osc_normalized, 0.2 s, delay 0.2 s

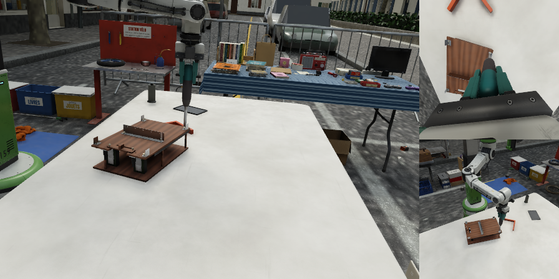R 844 -160 1021, -2 0 -100, 98 22 -2, 32. Base. Camera 1051 -1331 1266, -9 93 -36, 99 13 7

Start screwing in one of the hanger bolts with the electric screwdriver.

[-0.002, -0.002, 0.021, -0.002, -0.006, 0.000, 1.00, 0.000, 0.000, 0.000]
